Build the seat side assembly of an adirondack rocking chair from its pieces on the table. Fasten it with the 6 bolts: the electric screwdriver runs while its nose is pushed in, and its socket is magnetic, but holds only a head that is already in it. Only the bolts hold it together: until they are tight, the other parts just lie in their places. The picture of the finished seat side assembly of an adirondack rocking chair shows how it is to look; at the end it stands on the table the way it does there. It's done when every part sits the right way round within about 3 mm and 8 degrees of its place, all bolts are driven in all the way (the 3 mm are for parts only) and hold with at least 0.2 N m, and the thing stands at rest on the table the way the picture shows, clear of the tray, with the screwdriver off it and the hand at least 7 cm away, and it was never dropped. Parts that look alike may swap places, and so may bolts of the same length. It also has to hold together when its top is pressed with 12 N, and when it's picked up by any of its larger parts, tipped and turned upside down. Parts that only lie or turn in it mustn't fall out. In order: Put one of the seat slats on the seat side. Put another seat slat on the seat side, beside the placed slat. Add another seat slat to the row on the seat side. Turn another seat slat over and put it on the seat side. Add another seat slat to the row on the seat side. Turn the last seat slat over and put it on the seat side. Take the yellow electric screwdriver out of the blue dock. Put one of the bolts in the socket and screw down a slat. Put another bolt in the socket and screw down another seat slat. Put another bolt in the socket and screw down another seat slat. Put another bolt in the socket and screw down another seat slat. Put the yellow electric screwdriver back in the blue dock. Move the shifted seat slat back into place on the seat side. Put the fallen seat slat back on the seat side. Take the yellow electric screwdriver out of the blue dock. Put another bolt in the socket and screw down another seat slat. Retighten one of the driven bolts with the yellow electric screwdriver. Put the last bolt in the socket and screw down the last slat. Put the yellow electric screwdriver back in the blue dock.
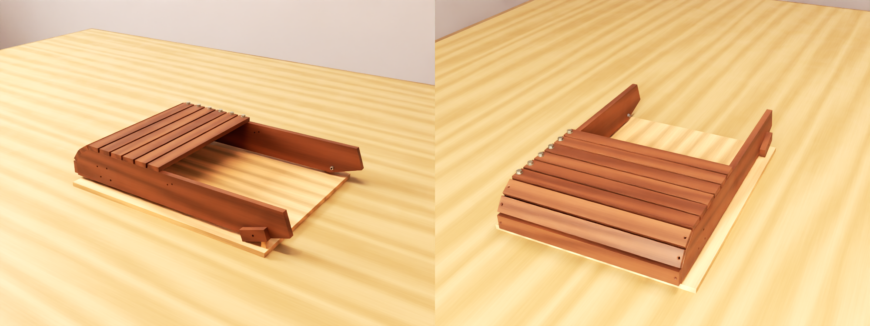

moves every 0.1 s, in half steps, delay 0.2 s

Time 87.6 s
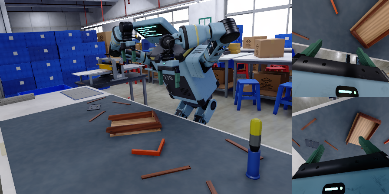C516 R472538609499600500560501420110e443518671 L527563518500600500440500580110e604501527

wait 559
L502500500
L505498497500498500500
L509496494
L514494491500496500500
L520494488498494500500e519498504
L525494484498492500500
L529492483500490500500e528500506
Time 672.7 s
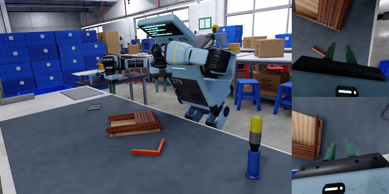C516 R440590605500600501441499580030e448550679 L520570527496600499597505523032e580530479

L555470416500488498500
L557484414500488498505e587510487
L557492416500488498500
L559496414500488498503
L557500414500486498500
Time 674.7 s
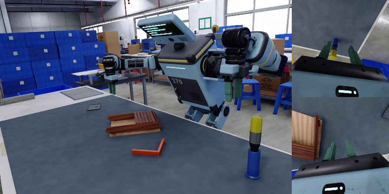C516 R440590605500600501441499580030e448549679 L580562438499600501576500564059e635541480

L552492421498488498500e474480493
L543500433498490498500
L522508460498494500500
L507520486498498498506
L499512496
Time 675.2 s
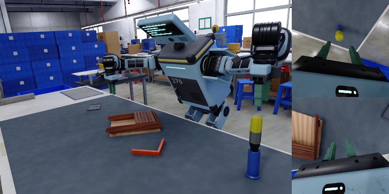C516 R439590605500600501441499580030e448550679 L594562417500600501569500572059e629537478

L498504498498500500496
L498500500500500500500
hold
hold
hold
hold
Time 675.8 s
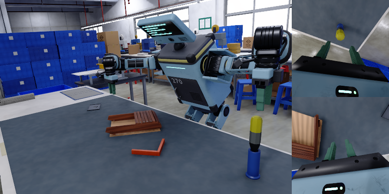C516 R439590605500600501441499580030e448550679 L594564417500600500569500572061e630538479

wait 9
L500502500500498500503
L498512500500492500500
L498526502500486500495
L500544502500478500500
L502560500500474500500
L502566498500480500500
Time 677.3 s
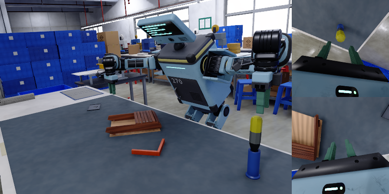C516 R439590605500600501441499580030e448550679 L594569417501600500561500579057e632540479

L502568498500488502500
L500568498500494502500
L498564500500498500503
L498550502
L498534502500500500496
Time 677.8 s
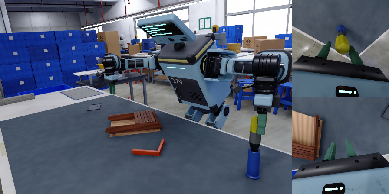C516 R440590605500600501441499580030e448550679 L594588417500600500552500585060e636545480

L498520500
L500510500
L500504500
L500504500
hold
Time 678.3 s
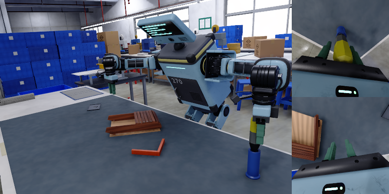C516 R439590605500600501441499580030e448550679 L594593417500600500552500585056e636546480

L500500500500500500460
L500500500500500500460
L500500500500500500460
L500500500500500500464
hold
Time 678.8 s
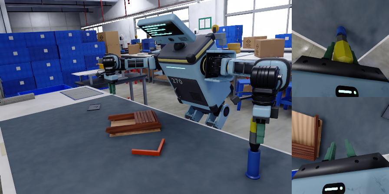C516 R439590605500600501441499580030e448550679 L594593417500600500552500585031e636546480

L500496502
hold
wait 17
L500496500
R495502507500508500500 L500484500
R487506515500520500503 L498470500
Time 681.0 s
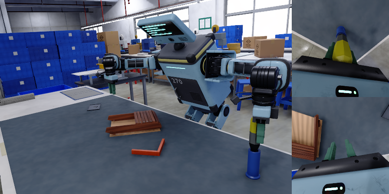C516 R439590605500600501441499580030e448550679 L594594417500600500552500585032e637546480

R474510530498538500500 L498442502
R465514545498558500493 L500420502
R457516554500574500500 L498412500e483474496
R453518557500582500495 L498414498
R451522558500586500500 L500414498
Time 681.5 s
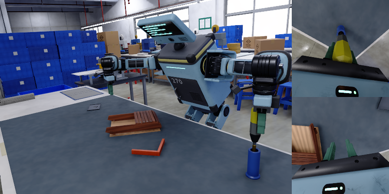C516 R434592611500600500466500594029e450551685 L594582417500600500552500585032e635544480

R451526558500584500500 L501416504
R449524558500586500500 L482426522500492500500e485470499
R450522560500586500495 L458444542500484500500e499468504
R454522561500586500500 L441466560500478500500e508478507
R456524563500586500500 L434486574500474500500
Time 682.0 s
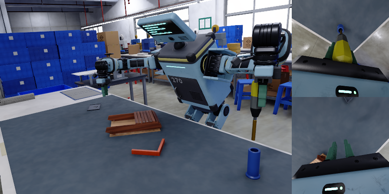C516 R421598626500600500544500590024e454551695 L592560419500600500550500587032e629537478

R455524565500586500500 L431498576500472502500
R452520562500586502496 L426500575502472502500e496496501
R452522562502586500500 L428500575502472502500
R451522558500584500500 L430498573502472502500
R451520558500586502500 L430498575502470502500
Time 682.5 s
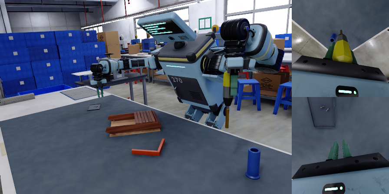C516 R408604643500600500596500529015e458552702 L574556437501600499528500596031e630534479

R453520557500584500496 L428496575500470500500e471482496
R458526552500576500500 L427498577500472500500
R467534544500560502500 L427498577502472502500
R481534525500536502500e498502498 L428496575502472502500
R495532507 L430494573500472502500e451474498
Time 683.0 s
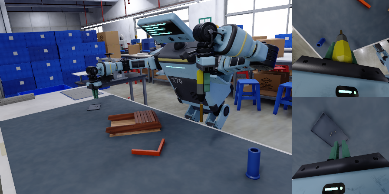C516 R395610659501600500588499452011e458554703 L555556457501600499501501600031e623531478

R500518500 L427492571500472502500
L425492570500472502500
L427494569500472500500e436472506
L431494570500472500500
L434494572500472502500
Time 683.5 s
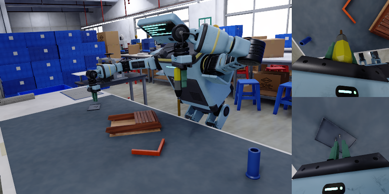C516 R393617662500600500579500439011e458555703 L533555479500600499472501596031e605523478

L432496574500472502500e434474514
L430496575500470502500
L430496575500472502500
L433496570500474500500e429476530
L438492565500476500500
